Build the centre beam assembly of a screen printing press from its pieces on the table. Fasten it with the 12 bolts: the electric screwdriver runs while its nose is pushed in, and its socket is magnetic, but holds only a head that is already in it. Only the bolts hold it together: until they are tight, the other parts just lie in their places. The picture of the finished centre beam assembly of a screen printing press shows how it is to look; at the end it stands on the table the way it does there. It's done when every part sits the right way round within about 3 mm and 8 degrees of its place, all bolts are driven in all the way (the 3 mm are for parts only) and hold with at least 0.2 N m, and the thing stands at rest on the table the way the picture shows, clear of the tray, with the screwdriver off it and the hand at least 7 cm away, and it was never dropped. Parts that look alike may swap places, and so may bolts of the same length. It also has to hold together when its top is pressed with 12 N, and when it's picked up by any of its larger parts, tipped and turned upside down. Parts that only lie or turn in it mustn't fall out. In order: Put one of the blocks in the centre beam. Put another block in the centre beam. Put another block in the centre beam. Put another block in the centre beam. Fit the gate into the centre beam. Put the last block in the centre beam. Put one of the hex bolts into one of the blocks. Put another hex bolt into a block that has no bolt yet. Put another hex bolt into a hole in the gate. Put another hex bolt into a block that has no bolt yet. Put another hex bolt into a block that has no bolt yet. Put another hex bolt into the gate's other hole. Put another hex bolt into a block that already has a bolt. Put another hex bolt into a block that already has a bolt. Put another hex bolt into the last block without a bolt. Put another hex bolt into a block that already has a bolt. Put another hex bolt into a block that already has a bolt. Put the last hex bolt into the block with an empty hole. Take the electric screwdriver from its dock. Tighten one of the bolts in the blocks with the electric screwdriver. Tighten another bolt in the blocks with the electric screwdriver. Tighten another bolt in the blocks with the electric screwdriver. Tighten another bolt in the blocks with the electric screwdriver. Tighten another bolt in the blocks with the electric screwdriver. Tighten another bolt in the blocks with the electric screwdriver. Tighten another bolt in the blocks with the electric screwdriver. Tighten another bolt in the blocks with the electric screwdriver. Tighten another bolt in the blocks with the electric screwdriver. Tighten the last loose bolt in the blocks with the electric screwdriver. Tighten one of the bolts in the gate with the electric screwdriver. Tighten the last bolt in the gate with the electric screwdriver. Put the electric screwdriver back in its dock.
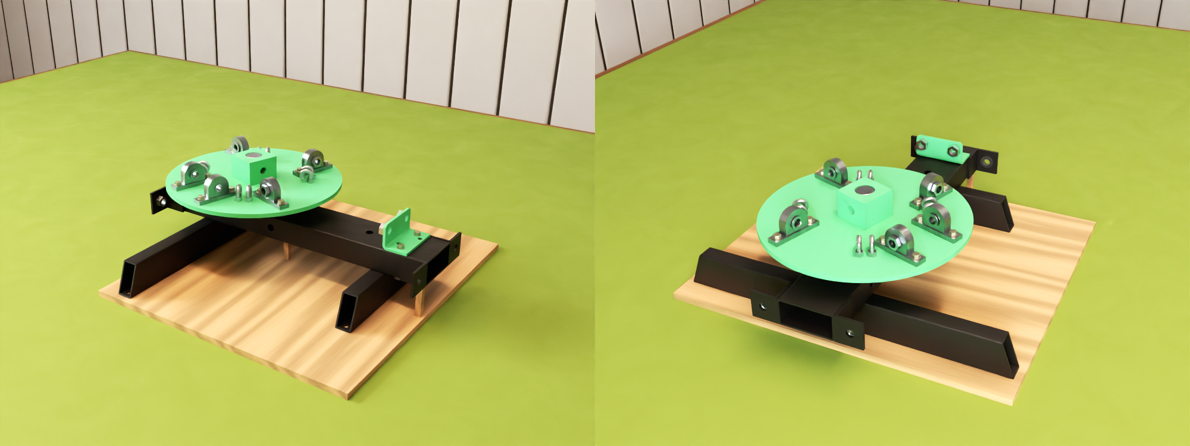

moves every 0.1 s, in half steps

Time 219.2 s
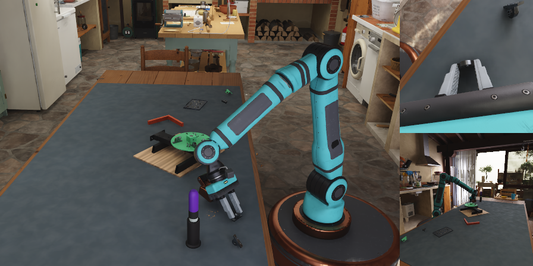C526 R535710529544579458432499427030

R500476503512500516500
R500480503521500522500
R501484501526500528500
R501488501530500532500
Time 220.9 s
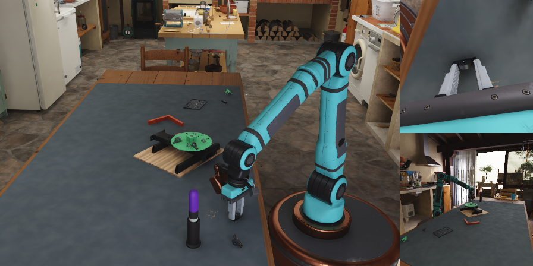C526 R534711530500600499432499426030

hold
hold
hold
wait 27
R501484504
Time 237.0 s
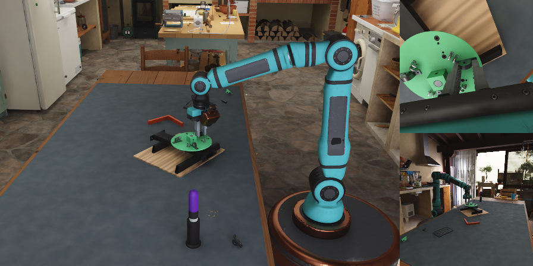C526 R503691643501600500582499557033

hold
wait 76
R502496501
R503482499
R502464501
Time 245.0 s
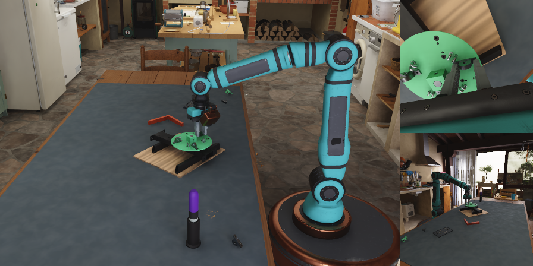C526 R503691643501600500582499557027

R505458518498504499500
R508464542495512497505
R517480572488522492500
R522490598483532489504
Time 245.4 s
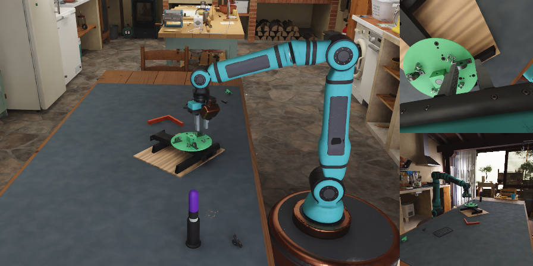C526 R504685649502600498585499552032

R527498617481536489500
R530504625481538489500
R529508629480538491500
R529508629480538492503
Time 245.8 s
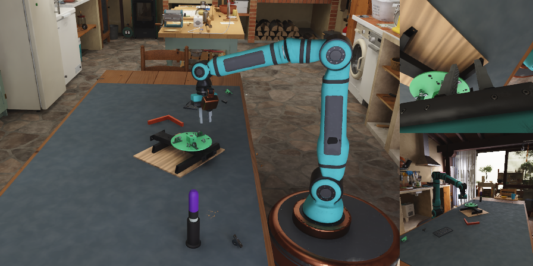C526 R508685668507599485594499533031

R529510629481536493500
R530510625481536494500
R533510623481534495500
R534508624480534496500
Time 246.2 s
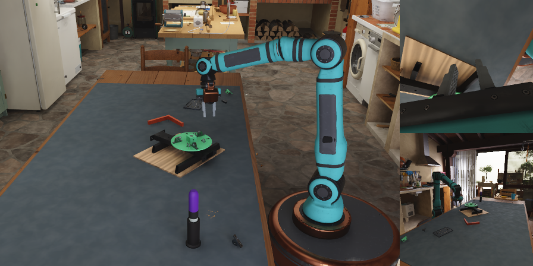C526 R513687689505596472599498514034

R533508628482534500500
R533508629482534500500
R531510627482534499500
R531510626482534500500
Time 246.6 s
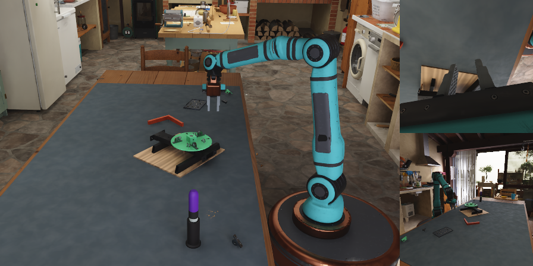C526 R518689710499592461600498494034

R529510622482532501500
R529510622482532502500
R529512621482532503500
R531514622483534505500
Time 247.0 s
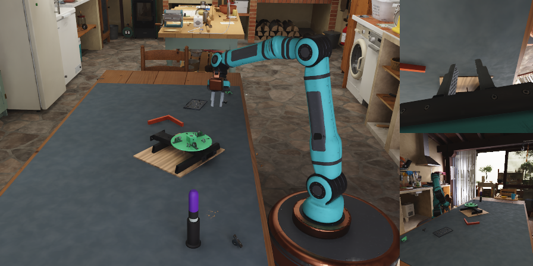C526 R522691731490587452597498476034

R531514626483534506500
R530516629483534507500
R529516630482534509500
R529518629482534509500
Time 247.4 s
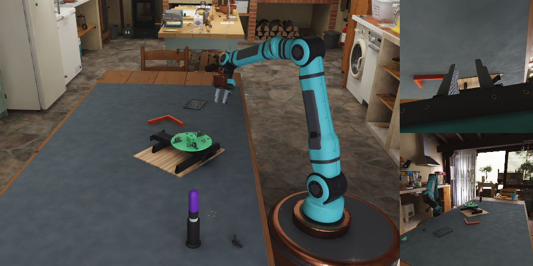C526 R527693752477581446591498458034

R530518627483534510500
R531518624483534511500
R533520624484536512500
R533522624483538514500
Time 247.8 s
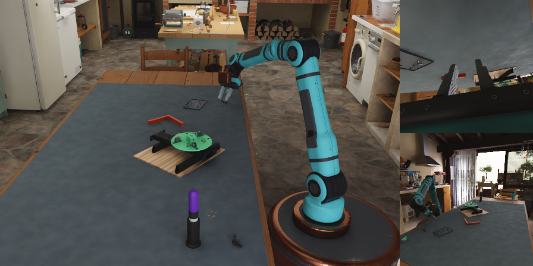C526 R531697773462574444581498442034

R533526624483540515500
R533526623484540515500
R527524610485538516500
R522524595487534516500
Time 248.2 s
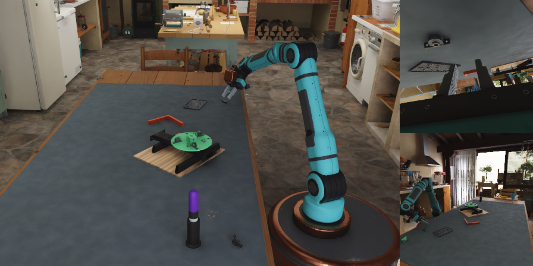C526 R536701793444565448567497425034

R514526569492524512500
R506526546497514507500
R502518524499508504500
R500508510
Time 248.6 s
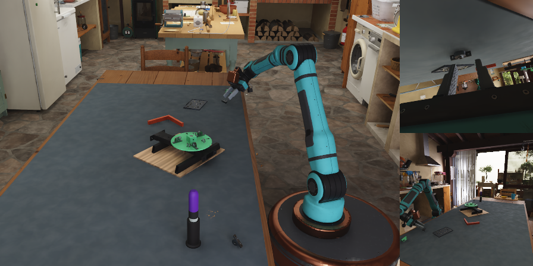C526 R538706803436559452558497419034

hold
hold
R501498498
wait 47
R501496498500500500503
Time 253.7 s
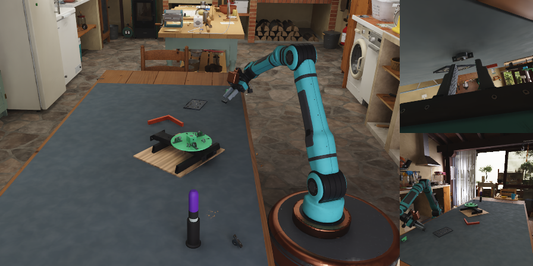C526 R538706803435559452558498418034

R500500500502500501500
R497504505503502502495
R495506504503504502500
R496506502
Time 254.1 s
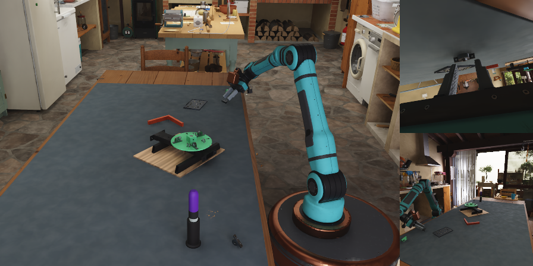C526 R537707804434559454557499418032

R497506498
R498508496
R496512495
R496510495
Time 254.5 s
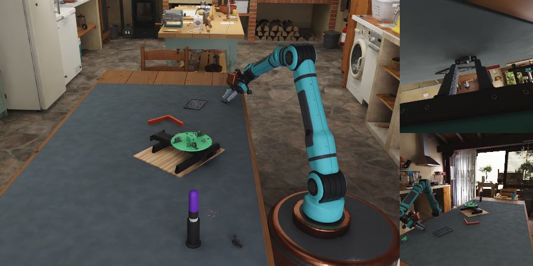C526 R536709804433559454556499417032

R498508496
R499504497
hold
hold
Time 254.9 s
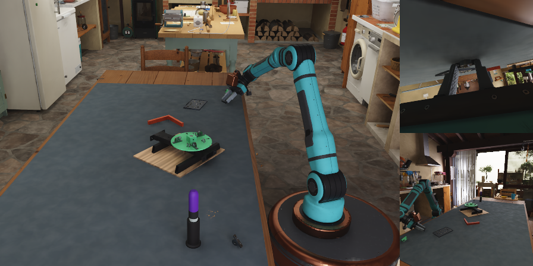C526 R536710804433559454556499417032

R499498497
R499498497502500501480
hold
hold
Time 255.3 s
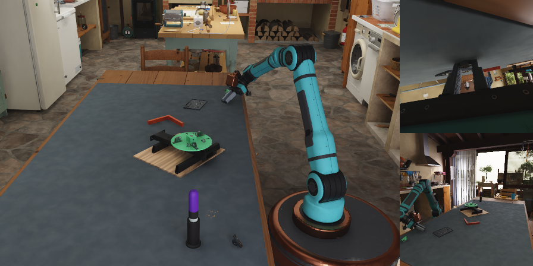C526 R536711803433559455556500417021

R501496498500500500500
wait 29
R501488498503500495500
R501478498509500487500
R501474498518500473500
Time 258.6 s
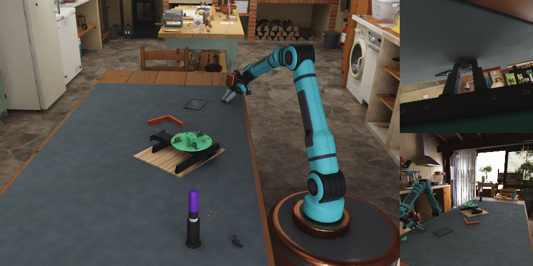C526 R536710803435562456556500417021

R502476497527500460500
R501482498536500447500
R499486497541500439500
R501488498545500434500
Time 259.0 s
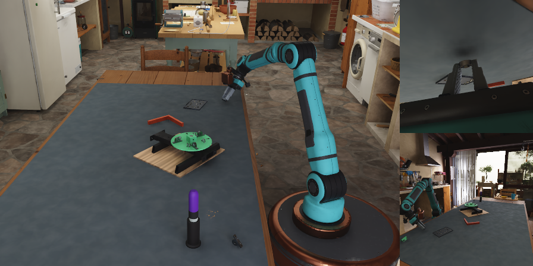C526 R536707803450579465556499417021

R501490498547500430500
R501492498547500430500
R498494499547500430500
R500498500547500430500
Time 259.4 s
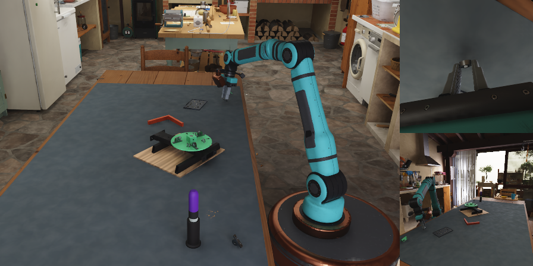C526 R535707803490599491556498417021

R500502500547500430500
R501504498546500430500
R499506497544500433500
R499508497539500440500
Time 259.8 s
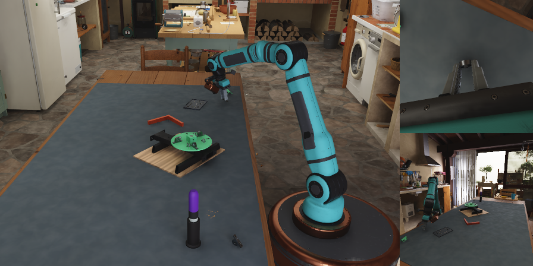C526 R535708803528595515555497416021

R501512498534500451500
R501516498524500463500
R502518497515500476500
hold
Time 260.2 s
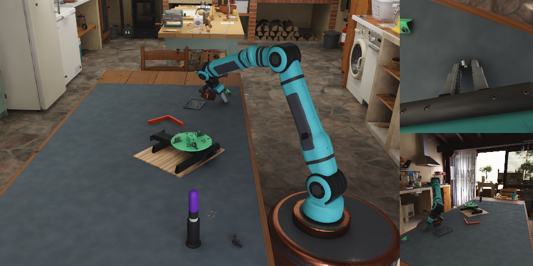C526 R535711803549582529554497416021

hold
R501502498
R501502498500500500500
hold
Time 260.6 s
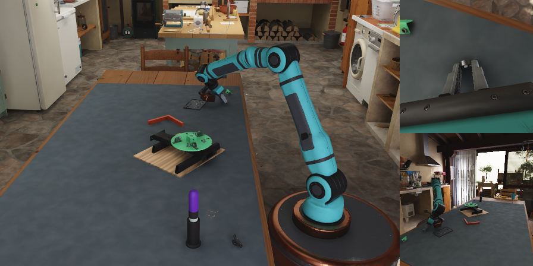C526 R535711803551580531554498416021

hold
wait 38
R501500498
R501498498497500501515
R501498498499500502509
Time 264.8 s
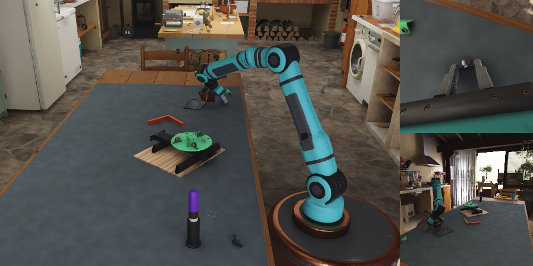C526 R535712803551580530554498416032

hold
hold
R504490498
R504480498499500502500
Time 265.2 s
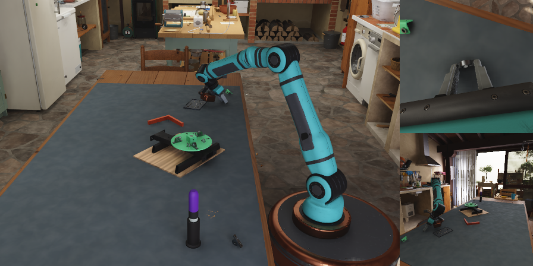C526 R535711803551581530554498416030

R504472498496500507500
R503474499490500515500
R504482500484500525500
R508488503479500534500
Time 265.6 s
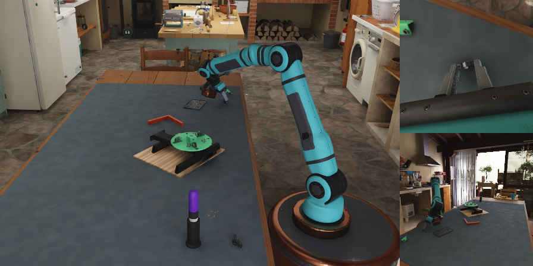C526 R536708803543587525554498416030

R510492504475500539500
R510496504476500542500
R509500504476500541500
R509504504476500541500
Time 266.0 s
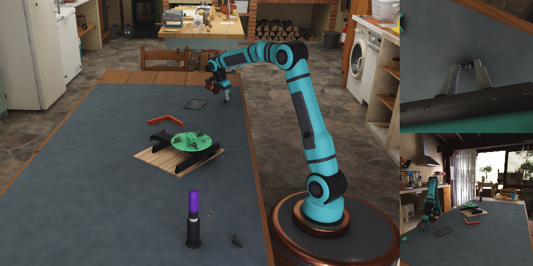C526 R537708804522597513555498416030

R508506503477500540500
R508508503480500535500
R504512500484500528500
R504516501490500520500
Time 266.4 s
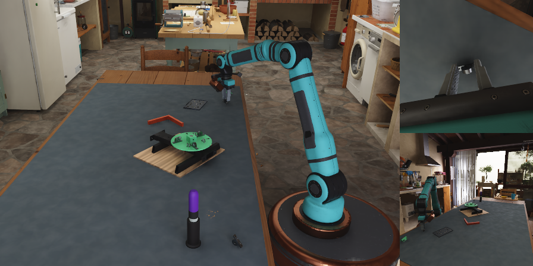C526 R538709804506600503555499416030

R503516499494500513500
R503510499
hold
hold
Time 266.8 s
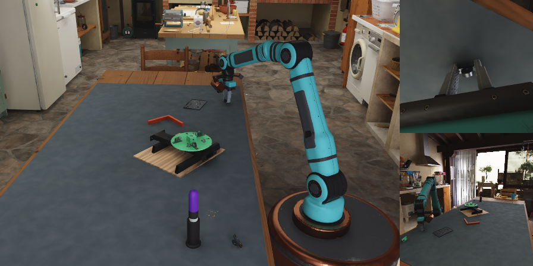C526 R538712804500600500555500416030

hold
R501496498500500500482
hold
hold
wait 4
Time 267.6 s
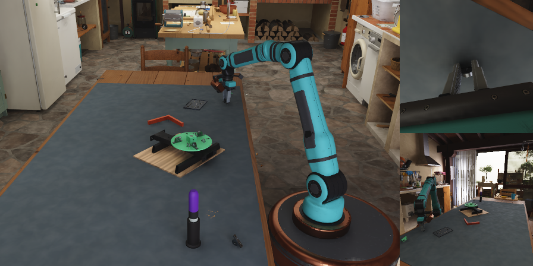C526 R538712804500600500555500416021

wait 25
R502488494
R499472487
R495456471500494500500
R493444448500486500500
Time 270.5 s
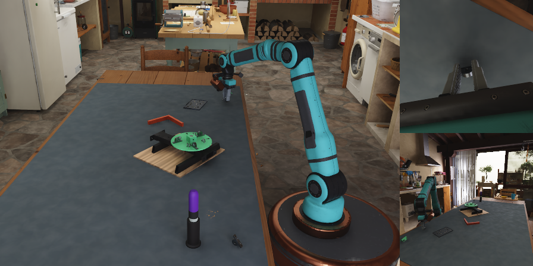C526 R537708802500600500556500417021

R490442421500476500500
R486444398500468500500
R483448382500464500500
R481452375499462502500
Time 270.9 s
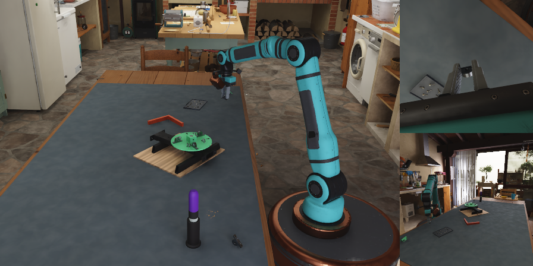C526 R535699786500600501570500428021

R479458375497464500500
R479462375497464500500
R478466373499464499500
R479466371500464500500
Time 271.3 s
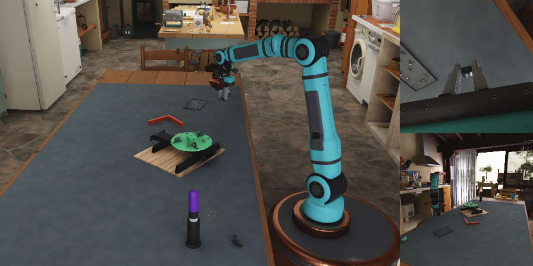C526 R531694765501600500583499444021

R478466370500466500500
R478468369498466501500
R476472371498468501500
R476476371498468501500
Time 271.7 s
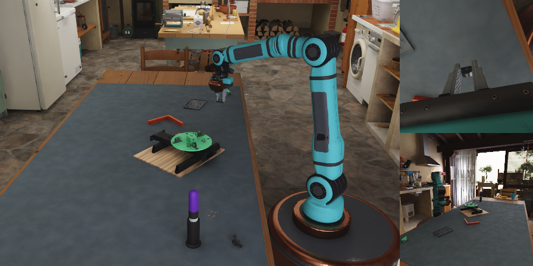C526 R527689744501600501592500461021

R476480370498468501500
R476480370498466501500
R476480369498466501500
R474482368498466501500
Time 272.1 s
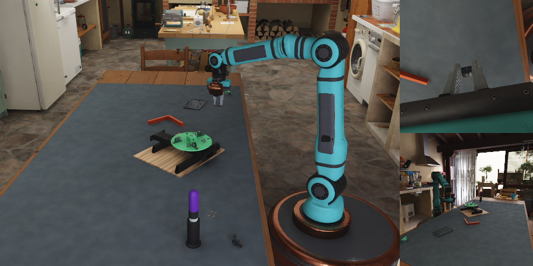C526 R523686723500600500598500479021

R474484368500468500500
R474484366500468500500
R477484366498468500500
R477484366498466500500
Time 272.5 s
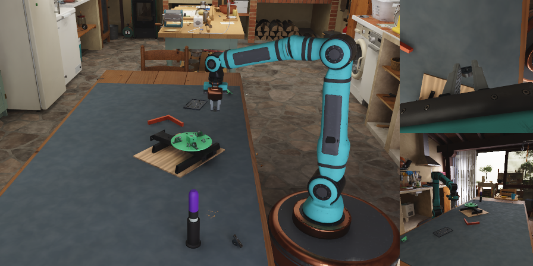C526 R519684702501600501600499498021

R477486367498466500500
R475488364498466500500
R476488365498466500500
R476490367498464500500
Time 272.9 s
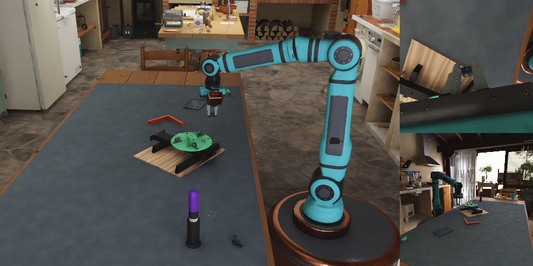C526 R515682680501600501599499517021

R478492370498464500500
R480494370498462500500
R482496368500462502500
R482500367499462502500
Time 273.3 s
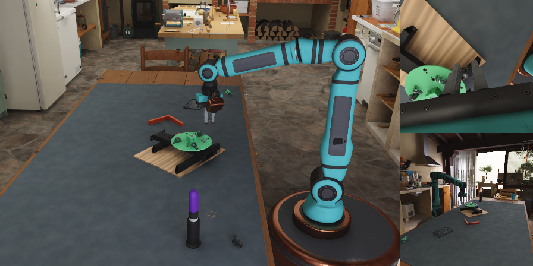C526 R511682659501600501593499537021

R481504373497462501500
R480508385498462499500
R481518408498470499500
R486528435
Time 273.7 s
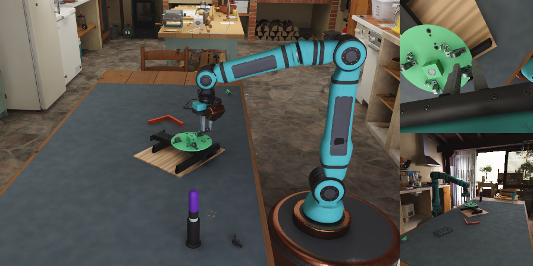C526 R509684642501600501584499554021

R491528461
R495522482
hold
R501506498
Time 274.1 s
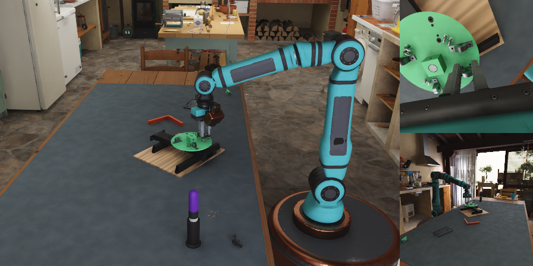C526 R507688638501600501583499556021

hold
hold
R500498500
hold
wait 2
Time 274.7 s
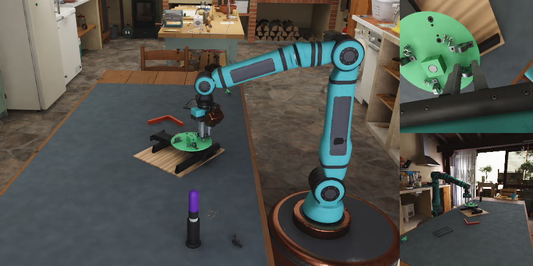C526 R507688638501600501583499556021

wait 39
R502500501
R502504501501500503500
R500506500
R500506500
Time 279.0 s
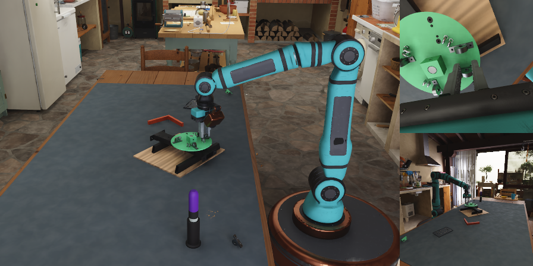C526 R507689638500600501583500556021

R500504500
R500504500
hold
R500502500
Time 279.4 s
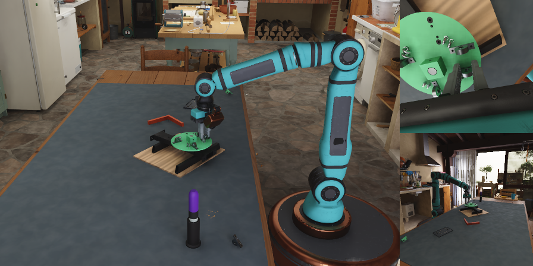C526 R507690638500600501583500556021

R502502501
R503502499
R503502499
hold
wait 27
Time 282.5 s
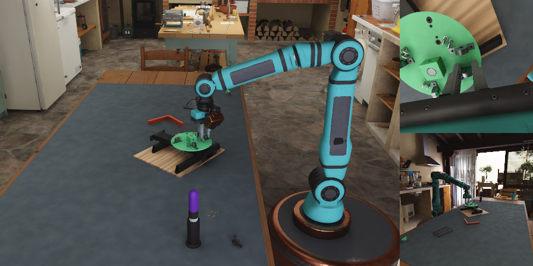C526 R507691638500600501583500556021

R502500501500500500515
R502500501500500500506
hold
hold
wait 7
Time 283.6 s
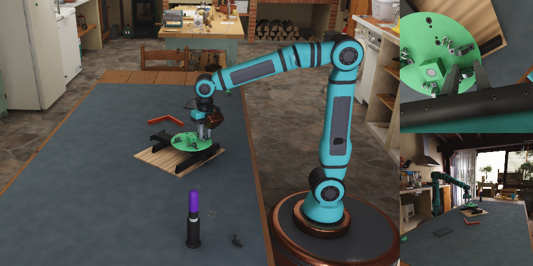C526 R507691638500600501583500556027

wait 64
R501494498
R501482498
R503468499
R503454499
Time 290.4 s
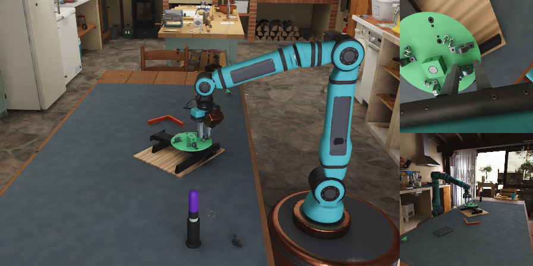C526 R507688638500600501583500556027

R501444498
R501442498
R501446498
R501462498
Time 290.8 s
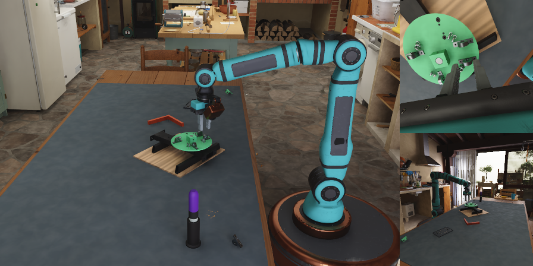C526 R507679637500600501583500556027

hold
hold
hold
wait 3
B503495500
